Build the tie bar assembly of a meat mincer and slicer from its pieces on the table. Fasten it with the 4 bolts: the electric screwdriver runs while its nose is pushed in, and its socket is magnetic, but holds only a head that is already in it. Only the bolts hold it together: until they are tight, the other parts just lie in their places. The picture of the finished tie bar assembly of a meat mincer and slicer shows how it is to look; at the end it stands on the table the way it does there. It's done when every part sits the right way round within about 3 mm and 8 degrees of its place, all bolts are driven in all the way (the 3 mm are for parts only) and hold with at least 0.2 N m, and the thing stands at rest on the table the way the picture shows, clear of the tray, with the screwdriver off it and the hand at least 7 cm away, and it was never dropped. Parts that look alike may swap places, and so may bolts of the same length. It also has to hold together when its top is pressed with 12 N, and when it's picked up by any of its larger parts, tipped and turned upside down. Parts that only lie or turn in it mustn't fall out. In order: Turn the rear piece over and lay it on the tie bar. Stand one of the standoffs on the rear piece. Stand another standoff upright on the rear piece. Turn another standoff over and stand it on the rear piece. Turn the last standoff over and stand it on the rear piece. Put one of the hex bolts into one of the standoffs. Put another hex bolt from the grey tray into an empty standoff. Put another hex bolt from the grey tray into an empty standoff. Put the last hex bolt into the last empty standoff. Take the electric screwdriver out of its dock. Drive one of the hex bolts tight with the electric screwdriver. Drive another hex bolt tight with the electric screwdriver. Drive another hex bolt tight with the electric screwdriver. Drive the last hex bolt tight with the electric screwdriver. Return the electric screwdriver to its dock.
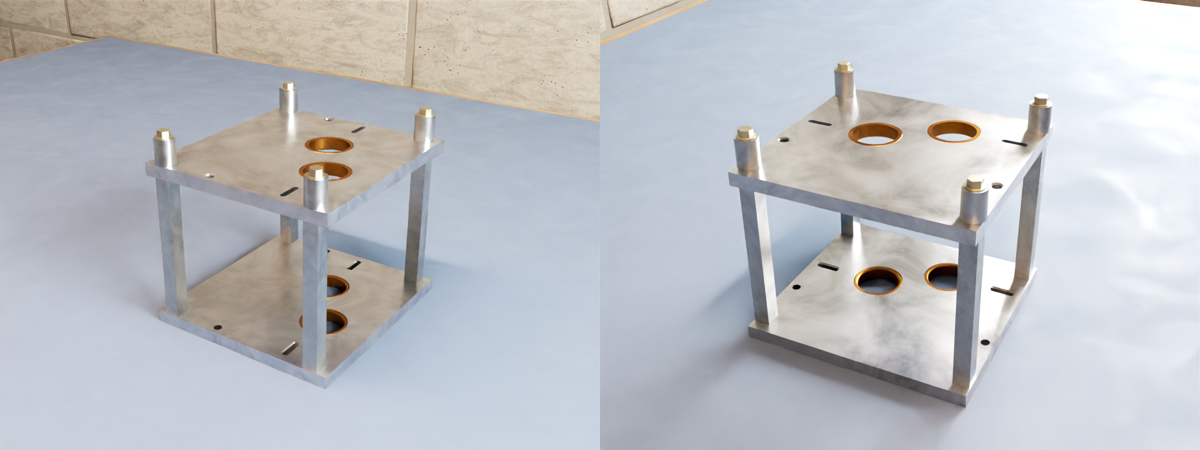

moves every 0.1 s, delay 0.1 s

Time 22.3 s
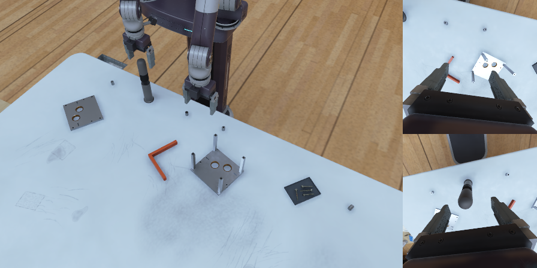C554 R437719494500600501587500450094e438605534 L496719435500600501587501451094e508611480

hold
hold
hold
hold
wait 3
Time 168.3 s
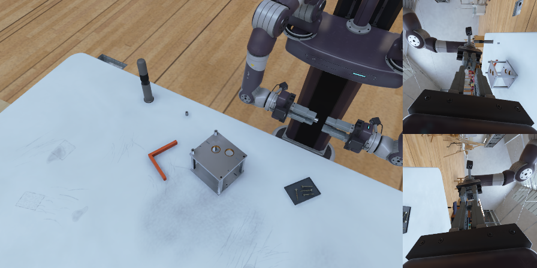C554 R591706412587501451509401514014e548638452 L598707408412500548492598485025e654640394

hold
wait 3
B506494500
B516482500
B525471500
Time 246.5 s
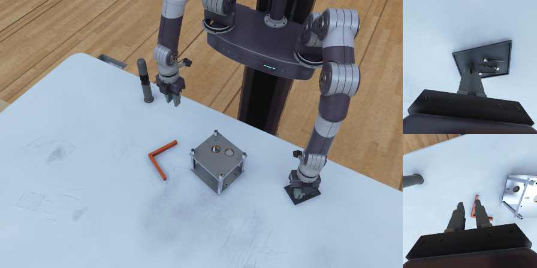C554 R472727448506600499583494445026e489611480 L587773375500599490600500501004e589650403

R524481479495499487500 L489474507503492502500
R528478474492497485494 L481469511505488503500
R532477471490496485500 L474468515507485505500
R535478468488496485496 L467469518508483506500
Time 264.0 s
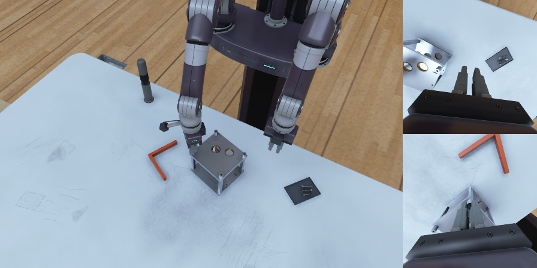C554 R490740403501600498492502600011e500634453 L561731398500600501591501458016e575612428

R501502502500555500500
R500502502500554499500
R500502501500555499500
R500502501500556499500
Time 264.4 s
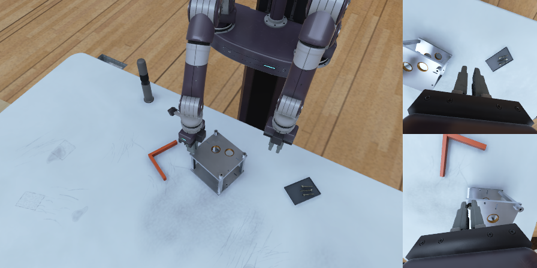C554 R489740404499600498558502581011e500633453 L561731399500600501591501458016e575612428

R500502501500556500500
R500502501500555500500
R500502501500555500500
R500502501499556500500
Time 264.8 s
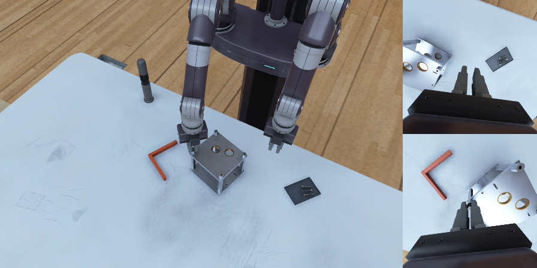C554 R490740404498600501599502514011e501634453 L561731399500600501591501458016e575612428

R500502501499556500500e500506501
R500502500499555500500 Le500500500
R500502500499555500500
R500502500500555500500
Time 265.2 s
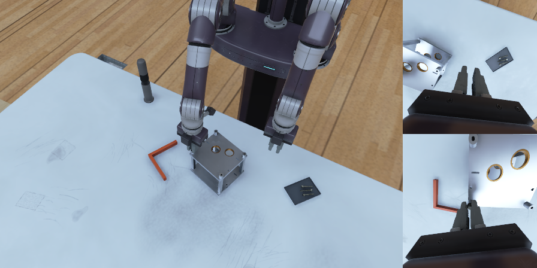C554 R490740404498600503578503438011e501635453 L561731399500600501591501458016e575612428

R500502500500555500500
R500502501499555500500
R499501501499554501500
R499501501500555501500
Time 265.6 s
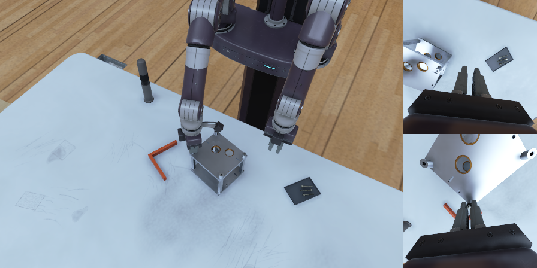C554 R490740404501600503499503400011e500636452 L561731398500600501591501458016e575612428

R499501501500555500500
R499501502500555500500
R499501502500554501500
R499501502500554501500
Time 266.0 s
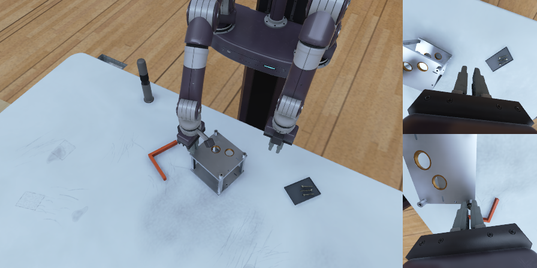C554 R490740403503600503435504424011e499635452 L561731398500600501591501458016e575612428

R499501502500546500500
R499501502500534500500
R500501502501521500500
hold
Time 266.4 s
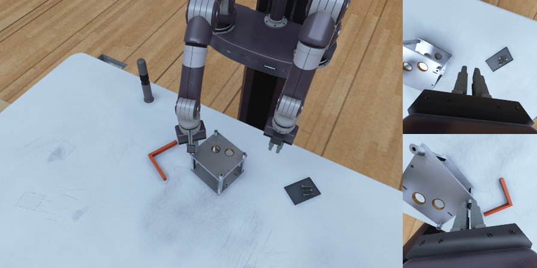C554 R490740403504600501402504480011e499635452 L561731398500600501591501458016e575612428

hold
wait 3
R500500502
R499498502
R499496502
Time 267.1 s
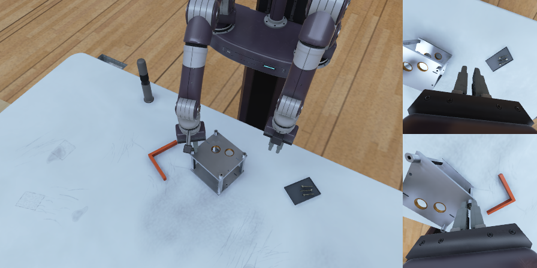C554 R490740403504600501401504487011e499635452 L561731398500600501591501458016e575612428

hold
hold
hold
hold
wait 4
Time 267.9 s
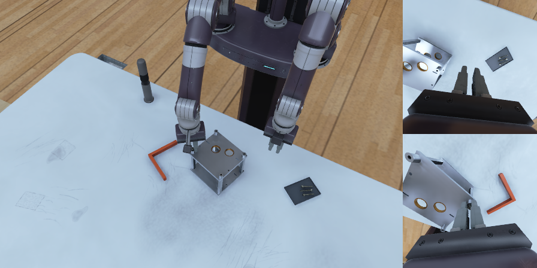C554 R490740404504600502401504487011e499635452 L561731398500600501591501458016e575611428

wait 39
R500497502
hold
hold
R500498501
hold
R500498501500500501514
R500498501500500501511
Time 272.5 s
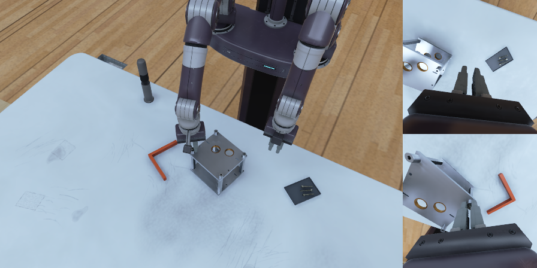C554 R490740403503600502401504487013e499635452 L561731398500600501591501458016e575612428

R501499502500500500500
R501498502
R500494502e500500504
R500487501 Le500500499
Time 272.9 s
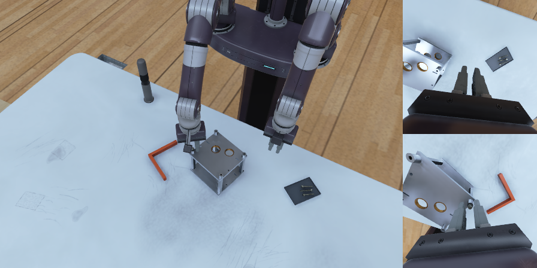C554 R490739403503600501401503487022e499634453 L561731398500600501591501458016e575612428

R500482502
R500478501
R500479501
R500480500
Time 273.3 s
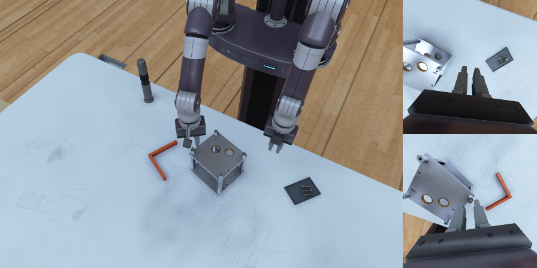C554 R490731403503600501401503487022e500628455 L561731398500600501591501458016e575612428

R500486501
R500492502
R500496502
hold
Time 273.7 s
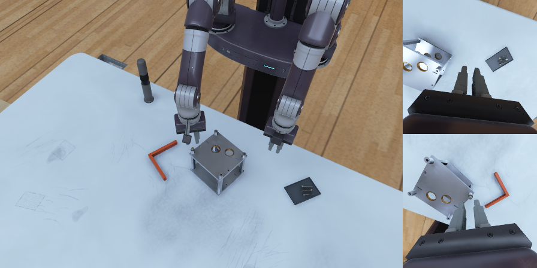C554 R490727404503600502401503487022e500626456 L561731398500600501591501458016e575612428

hold
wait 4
B500503500
B498512500
B497522500
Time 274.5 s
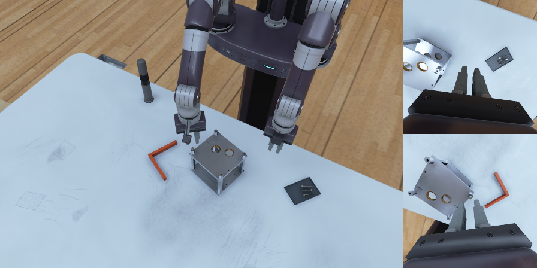C554 R490727404503600502401503487022e500626456 L561731398500600501591500458016e575612427

B496533500
B494542501
B493550501
B492557501
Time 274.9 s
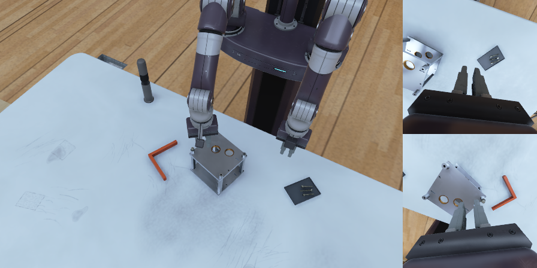C554 R502727399503600502401504487022e513626451 L573731394500600501591500458016e588612423

B492563500
B491566500
B491568501
B491567501
